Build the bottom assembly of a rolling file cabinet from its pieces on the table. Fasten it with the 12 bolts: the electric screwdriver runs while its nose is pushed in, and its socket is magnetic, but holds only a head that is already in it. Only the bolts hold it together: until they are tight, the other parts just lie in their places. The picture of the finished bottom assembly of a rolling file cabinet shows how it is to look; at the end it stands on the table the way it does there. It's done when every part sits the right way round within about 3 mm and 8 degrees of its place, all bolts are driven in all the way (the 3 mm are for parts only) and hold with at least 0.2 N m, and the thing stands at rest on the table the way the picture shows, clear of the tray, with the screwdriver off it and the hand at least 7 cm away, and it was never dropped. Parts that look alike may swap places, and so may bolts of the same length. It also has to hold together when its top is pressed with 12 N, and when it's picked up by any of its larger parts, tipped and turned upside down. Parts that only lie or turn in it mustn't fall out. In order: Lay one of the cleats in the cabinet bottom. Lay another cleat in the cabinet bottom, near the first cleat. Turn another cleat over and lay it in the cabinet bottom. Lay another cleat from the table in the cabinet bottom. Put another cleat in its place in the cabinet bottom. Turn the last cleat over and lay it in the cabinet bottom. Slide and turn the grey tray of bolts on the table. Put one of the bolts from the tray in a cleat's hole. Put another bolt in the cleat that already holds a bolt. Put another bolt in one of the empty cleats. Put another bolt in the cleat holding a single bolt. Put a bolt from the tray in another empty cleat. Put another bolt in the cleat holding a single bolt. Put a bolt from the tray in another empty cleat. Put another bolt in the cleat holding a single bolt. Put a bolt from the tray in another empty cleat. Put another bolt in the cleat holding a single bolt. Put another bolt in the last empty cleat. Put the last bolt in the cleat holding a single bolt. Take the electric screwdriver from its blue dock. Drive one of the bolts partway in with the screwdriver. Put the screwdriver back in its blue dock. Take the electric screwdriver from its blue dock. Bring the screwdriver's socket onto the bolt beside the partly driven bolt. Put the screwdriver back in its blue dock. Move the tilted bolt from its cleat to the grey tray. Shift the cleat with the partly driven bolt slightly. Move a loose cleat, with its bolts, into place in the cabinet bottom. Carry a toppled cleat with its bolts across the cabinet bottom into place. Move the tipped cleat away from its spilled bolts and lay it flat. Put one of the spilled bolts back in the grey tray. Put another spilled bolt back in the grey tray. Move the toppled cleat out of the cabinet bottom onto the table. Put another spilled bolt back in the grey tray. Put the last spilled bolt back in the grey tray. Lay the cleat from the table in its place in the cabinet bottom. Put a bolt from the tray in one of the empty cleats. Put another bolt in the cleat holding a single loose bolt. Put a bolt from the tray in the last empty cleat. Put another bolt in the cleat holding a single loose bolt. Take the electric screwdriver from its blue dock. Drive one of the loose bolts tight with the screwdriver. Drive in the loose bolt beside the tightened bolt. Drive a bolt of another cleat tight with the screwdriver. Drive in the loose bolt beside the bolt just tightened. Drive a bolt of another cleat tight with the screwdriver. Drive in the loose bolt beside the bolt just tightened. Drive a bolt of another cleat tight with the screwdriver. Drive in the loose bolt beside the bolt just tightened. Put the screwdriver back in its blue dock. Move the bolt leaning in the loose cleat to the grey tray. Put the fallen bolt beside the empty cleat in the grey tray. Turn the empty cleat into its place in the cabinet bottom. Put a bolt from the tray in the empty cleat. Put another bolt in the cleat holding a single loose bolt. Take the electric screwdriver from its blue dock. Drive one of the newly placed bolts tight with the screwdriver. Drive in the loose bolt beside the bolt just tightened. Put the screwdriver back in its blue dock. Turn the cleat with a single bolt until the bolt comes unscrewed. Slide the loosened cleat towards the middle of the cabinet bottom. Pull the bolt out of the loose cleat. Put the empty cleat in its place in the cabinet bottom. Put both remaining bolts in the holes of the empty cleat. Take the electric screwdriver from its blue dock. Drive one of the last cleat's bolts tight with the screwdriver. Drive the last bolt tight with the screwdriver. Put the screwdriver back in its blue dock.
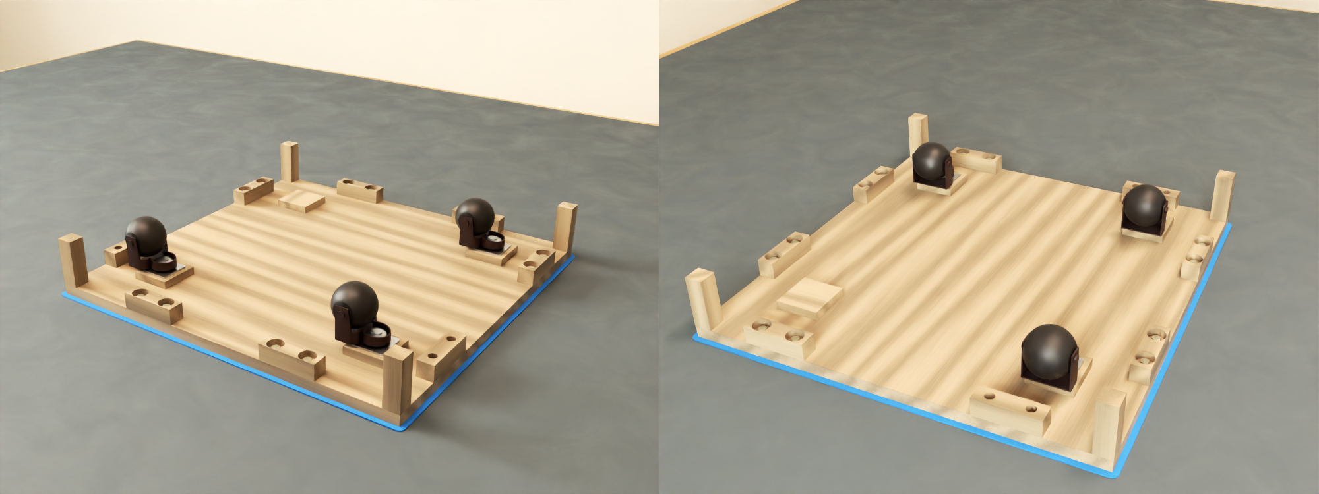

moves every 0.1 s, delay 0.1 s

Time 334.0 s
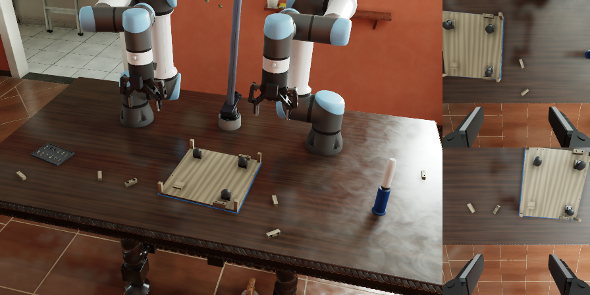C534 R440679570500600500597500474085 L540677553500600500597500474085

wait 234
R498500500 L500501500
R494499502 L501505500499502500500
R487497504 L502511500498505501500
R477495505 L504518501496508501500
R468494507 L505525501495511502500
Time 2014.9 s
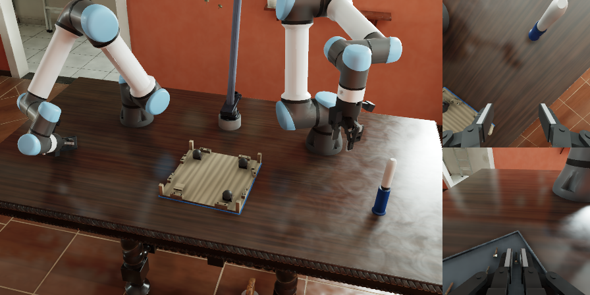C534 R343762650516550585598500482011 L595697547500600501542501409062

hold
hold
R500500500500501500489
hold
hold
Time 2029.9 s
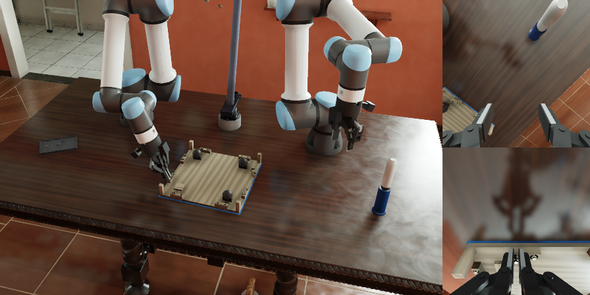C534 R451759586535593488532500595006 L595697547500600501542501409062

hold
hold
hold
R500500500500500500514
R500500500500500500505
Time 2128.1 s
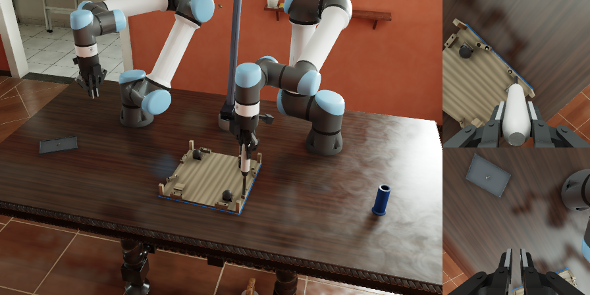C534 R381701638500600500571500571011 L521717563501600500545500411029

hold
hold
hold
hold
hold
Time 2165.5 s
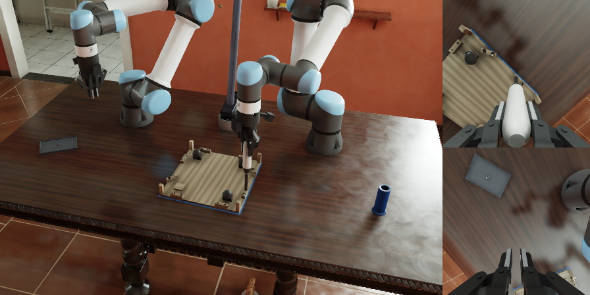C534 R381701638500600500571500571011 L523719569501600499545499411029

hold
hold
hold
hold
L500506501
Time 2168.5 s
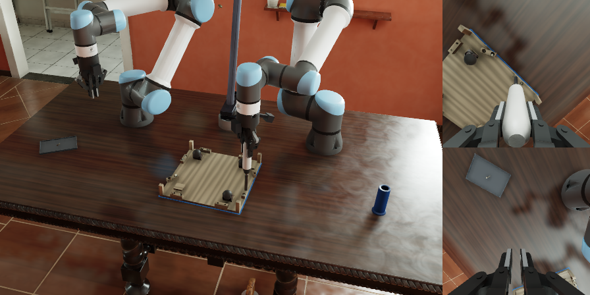C534 R381701638500600500571500571011 L523720569502600499544499410029

hold
hold
hold
hold
hold
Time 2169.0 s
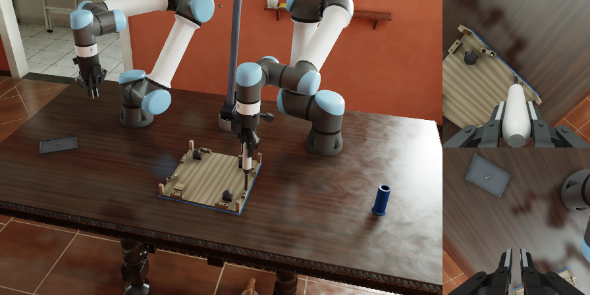C534 R381701638500600500571500571011 L523720569502600499544499410029

hold
hold
hold
hold
hold
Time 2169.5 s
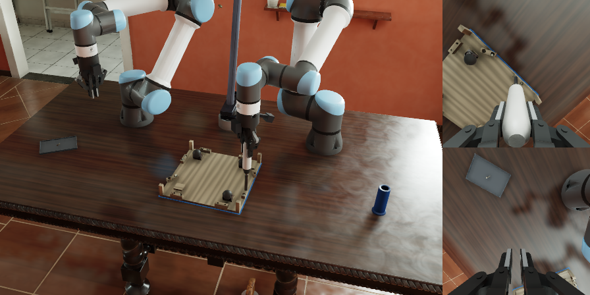C534 R381701638500600500571500571011 L523720569501600499544499410029

hold
hold
L501506501
hold
hold
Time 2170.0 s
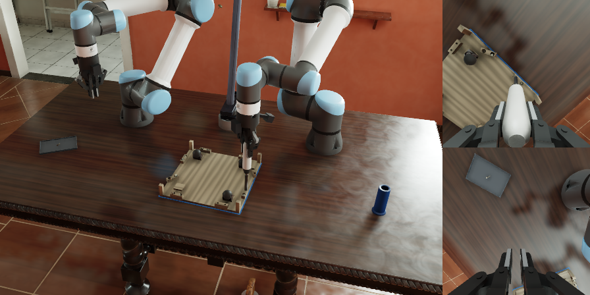C534 R381701638500600500571500571011 L523720569501600500544499410029

hold
hold
hold
hold
hold
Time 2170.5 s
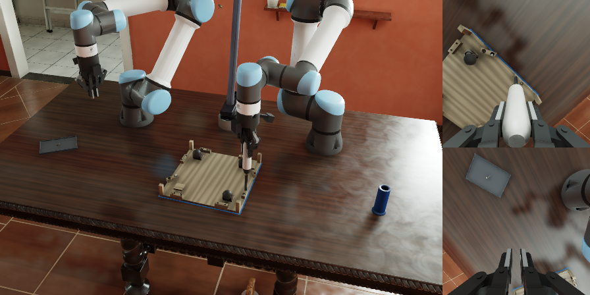C534 R381701638500600500571500571011 L523720569501600500544499410029

hold
hold
hold
hold
hold
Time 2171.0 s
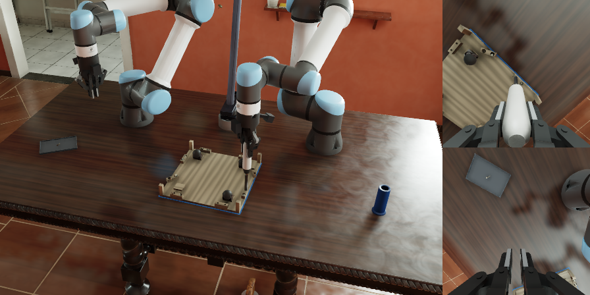C534 R381701638500600500571500571011 L523720569501600500544499410029

hold
hold
hold
hold
hold
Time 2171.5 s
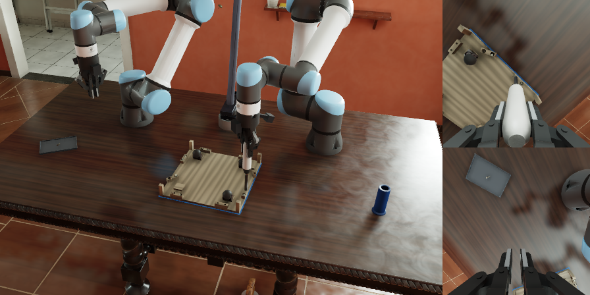C534 R381701638500600500571500571011 L523720569501600500544499410029

hold
hold
hold
hold
hold
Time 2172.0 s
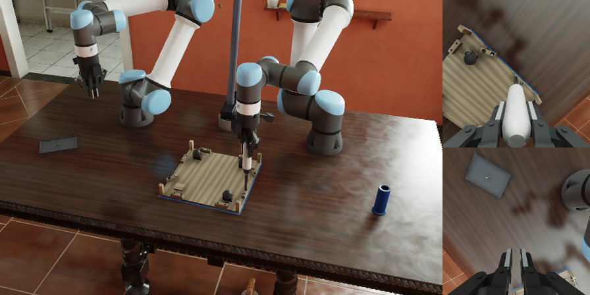C534 R381701638500600500571500571011 L523720569501600500544499410029

hold
hold
hold
hold
hold
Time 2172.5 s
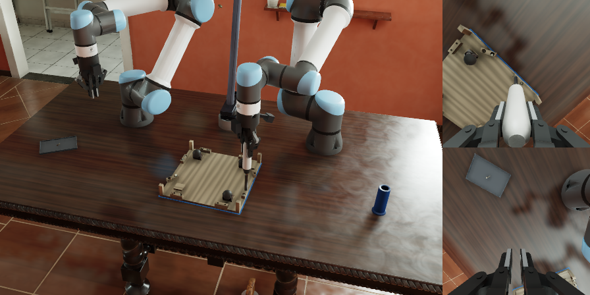C534 R381701638500600500571500571011 L523720569501600500544499410029

hold
hold
hold
hold
hold
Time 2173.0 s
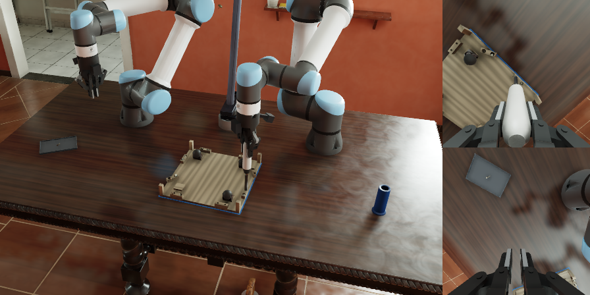C534 R381701638500600500571500571011 L523720569501600500544499410029

hold
hold
hold
hold
hold
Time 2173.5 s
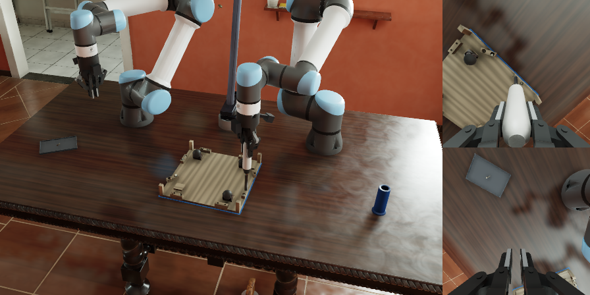C534 R381701638500600500571500571011 L523720569501600500544499410029

hold
hold
hold
hold
hold
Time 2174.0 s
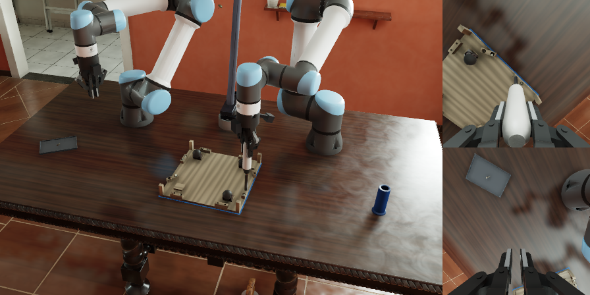C534 R381701638500600500571500571011 L523720569501600500544499410029

hold
hold
hold
hold
hold
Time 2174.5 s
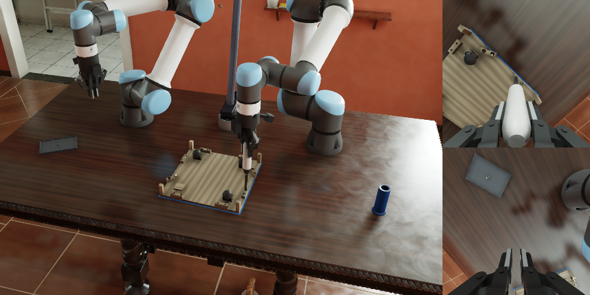C534 R381701638500600500571500571011 L523720569501600500544499410029

L501503502
L501500502
L500492501
L499484500
L496473500
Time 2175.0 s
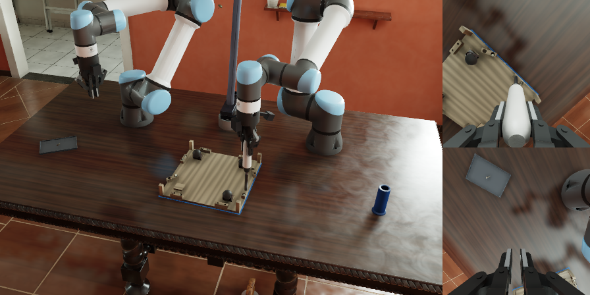C534 R381701638500600500571500571011 L523717569502600500544499410029

L492467499
L483470498
L474476496
L465485495
L458492495
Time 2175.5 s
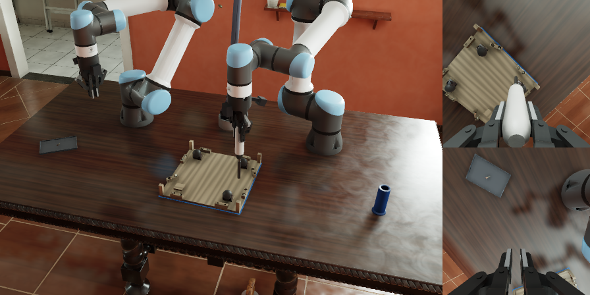C534 R381701638500600500571500571011 L512703568502600500544499410029

L453498495
L451499494
L451500494
L451500494
L451501494
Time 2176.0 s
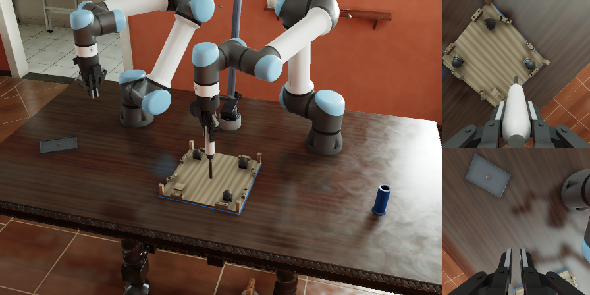C534 R381701638500600500571500571011 L486702565503600500544499410029

L453503494
L457508494
L464513494
L475517495
L484518496
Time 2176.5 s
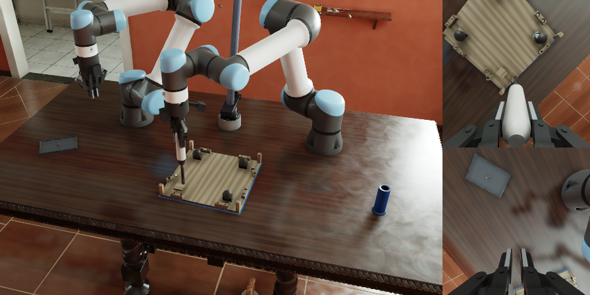C534 R381701638500600500571500571011 L465708562503600500544499410029

L492515497
L497511498
L499505499
L501502500
L501499500499500500500
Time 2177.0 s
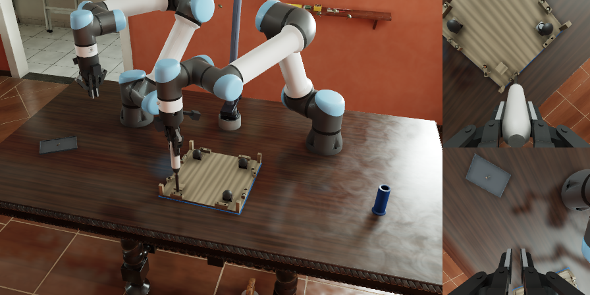C534 R381701638500600500571500571011 L463713561502600500544499410029

hold
hold
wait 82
L501501501
L502503503
L503504503
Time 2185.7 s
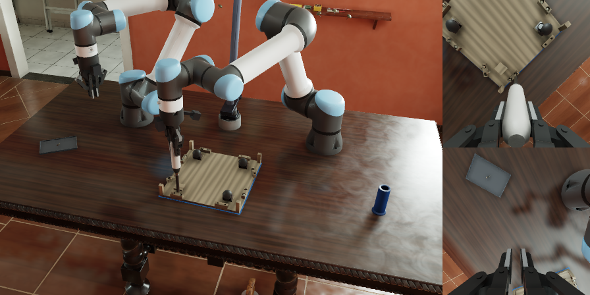C534 R381701638500600500571500571011 L463714562502600499544498410029

L503504503
L503504502
L501503500
L500502499
L499502499
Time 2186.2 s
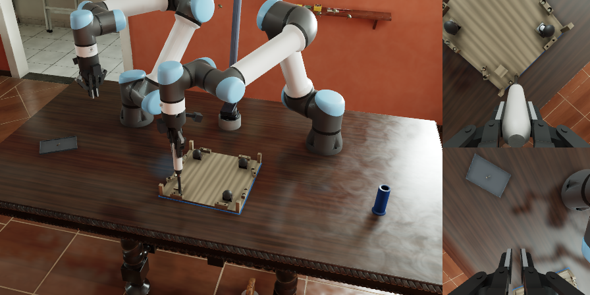C534 R381701638500600500571500571011 L464716563502600499544498410029

L500501500
L501501501
L501501500
L501501500
L501501500
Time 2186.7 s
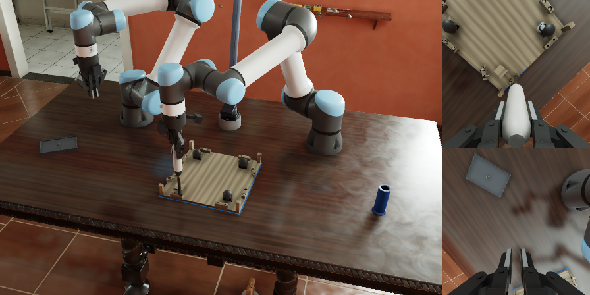C534 R381701638500600500571500571011 L464717562502600499544498410029

L501501500
hold
hold
hold
hold
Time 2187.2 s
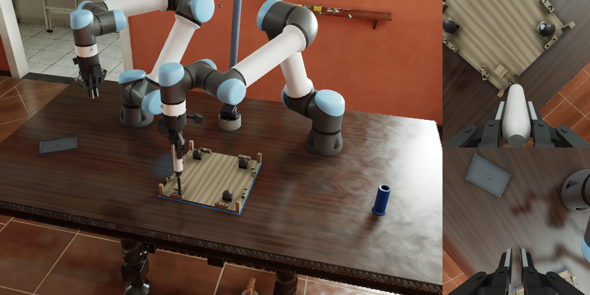C534 R381701638500600500571500571011 L464717562501600499544499410029

hold
hold
hold
L501501499
L502502499
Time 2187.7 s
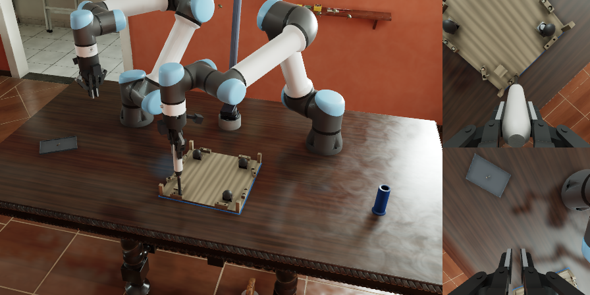C534 R381701638500600500571500571011 L464717562501600499544499410029

hold
hold
hold
hold
hold
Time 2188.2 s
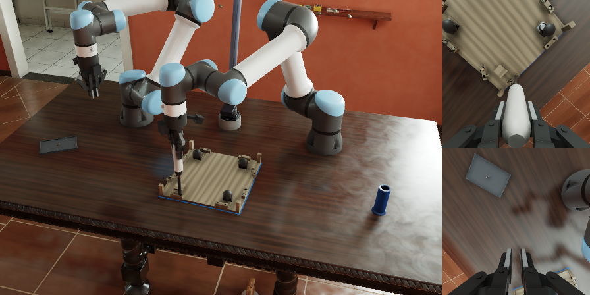C534 R381701638500600500571500571011 L465717562501600500544499410029

hold
hold
hold
hold
L501501499
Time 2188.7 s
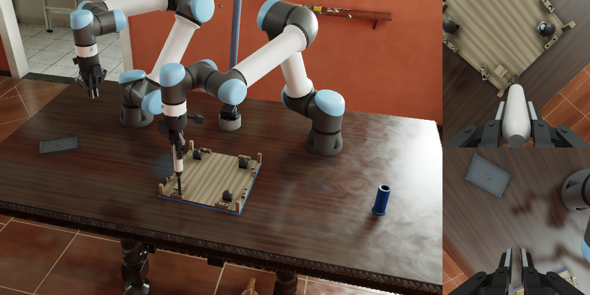C534 R381701638500600500571500571011 L465717562501600500544499410029

hold
hold
hold
hold
hold
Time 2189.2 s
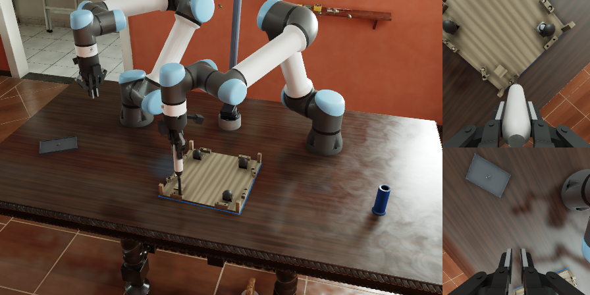C534 R381701638500600500571500571011 L465717562501600500544499410029

hold
hold
hold
hold
hold
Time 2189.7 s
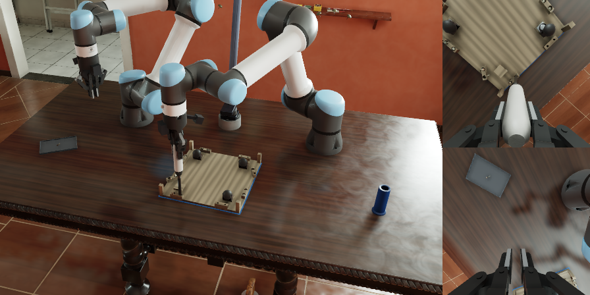C534 R381701638500600500571500571011 L465717562501600500544499410029

hold
hold
hold
hold
hold
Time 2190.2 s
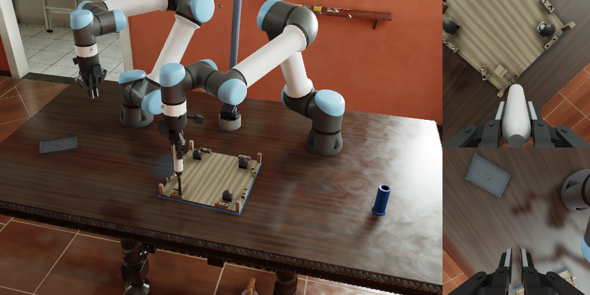C534 R381701638500600500571500571011 L465717562501600500544499410029

hold
hold
hold
hold
hold
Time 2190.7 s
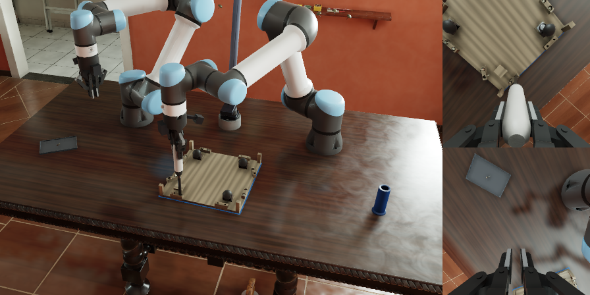C534 R381701638500600500571500571011 L465717562501600500544499410029

hold
hold
hold
hold
hold
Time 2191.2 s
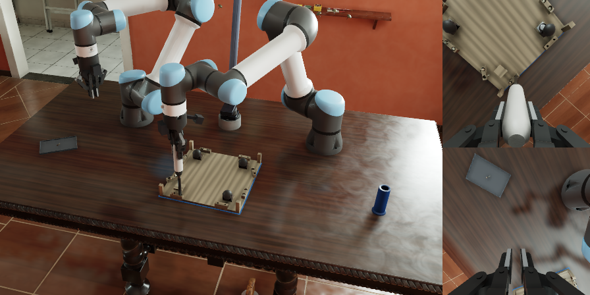C534 R381701638500600500571500571011 L465717562501600500544499410029

hold
hold
hold
hold
hold
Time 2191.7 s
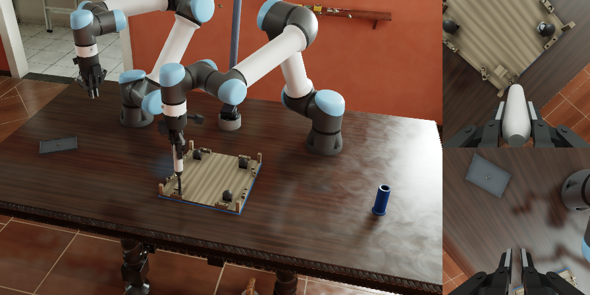C534 R381701638500600500571500571011 L465717562501600500544499410029

hold
hold
hold
hold
hold
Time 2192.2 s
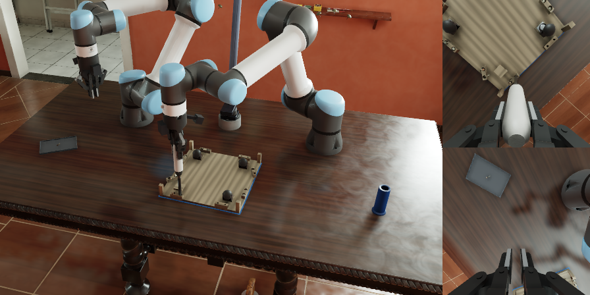C534 R381701638500600500571500571011 L465717562501600500544499410029

hold
hold
hold
hold
hold
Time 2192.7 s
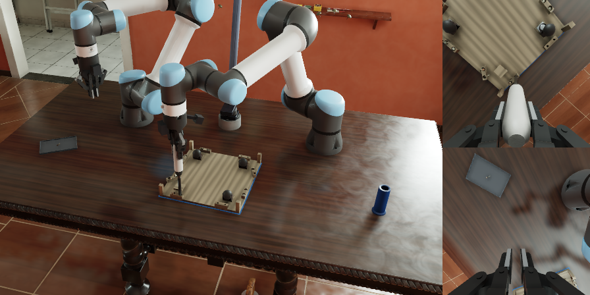C534 R381701638500600500571500571011 L465717562501600500544499410029

hold
hold
hold
hold
hold
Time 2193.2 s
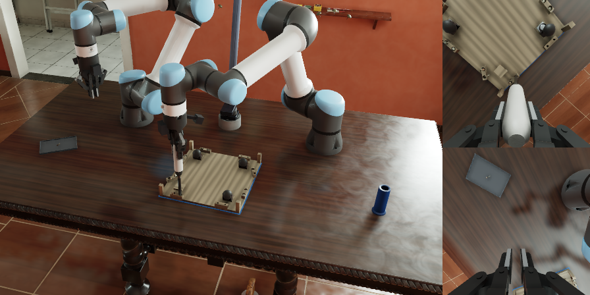C534 R381701638500600500571500571011 L465717562501600500544499410029

hold
hold
hold
hold
hold
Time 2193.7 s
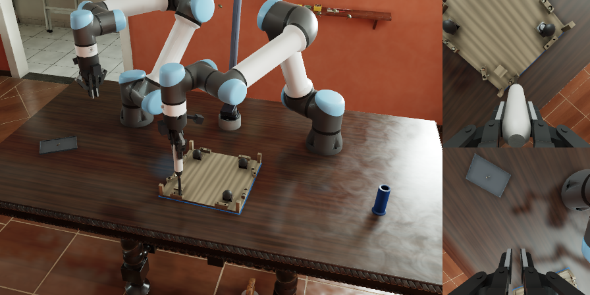C534 R381701638500600500571500571011 L465717562501600500544499410029

hold
hold
L501502500
hold
hold
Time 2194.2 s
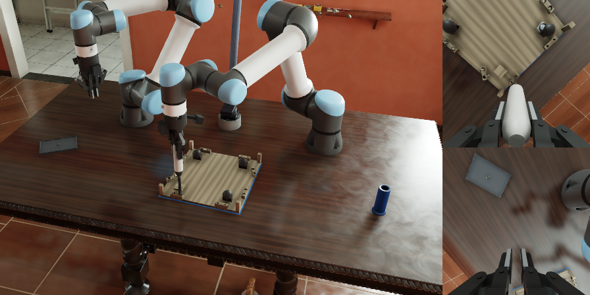C534 R381701638500600500571500571011 L465717562501600500544499410029

hold
hold
hold
hold
hold
